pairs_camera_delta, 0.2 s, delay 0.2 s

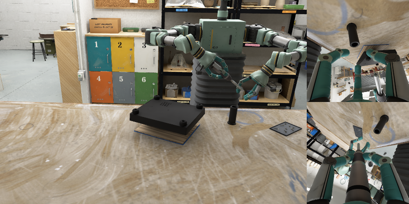R 354 -145 1278, 79 58 19, -6 -24 97, 23, tips 0 -19 146, 19 10 146, -16 8 146. L 481 -38 1350, -60 73 33, 13 49 -86, 49, tips 0 33 147, 28 -16 146, -28 -16 147. Base. Camera 641, 1 -93 -38

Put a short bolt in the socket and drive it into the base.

R: position x=+0 y=-1 z=+0 rotation rx=+0.0 ry=+0.0 rz=+0.1 grip=-1 thumb thumb_x=+0 thumb_y=+30 thumb_z=-20 index index_x=-39 index_y=-22 index_z=-33 middle middle_x=+38 middle_y=-20 middle_z=-32 | L: position x=+1 y=+1 z=+0 rotation rx=+0.1 ry=-0.7 rz=-0.2 grip=-6 thumb thumb_x=+0 thumb_y=-5 thumb_z=+0 index index_x=-4 index_y=+2 index_z=+0 middle middle_x=+5 middle_y=+3 middle_z=+0 | base forward=+0 left=+0 turn_left=+0.0
